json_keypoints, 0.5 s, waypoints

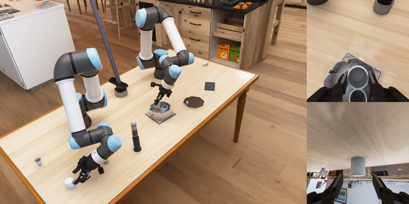R 478 -703 65, -41 -71 -57, 86 -50 0, 66. L 393 10 103, -43 -18 -88, -39 92 0, 43. Camera 1403 -985 1093, -59 56 -58, 72 69 -8
{"right": {"points": [527.2, -617.8, 133.3, 440.6, -681.3, 64.6, 514.9, -724.6, 64.8]}, "left": {"points": [445.2, 31.7, 209.1, 380.9, 39.4, 103.2, 405.3, -18.7, 103.0]}}

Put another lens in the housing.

{"right": {"points": [527.0, -618.0, 133.3, 440.4, -681.6, 64.6, 514.8, -724.9, 64.8]}, "left": {"points": [442.2, 30.0, 173.8, 382.3, 33.1, 66.9, 401.3, -13.0, 66.5]}}
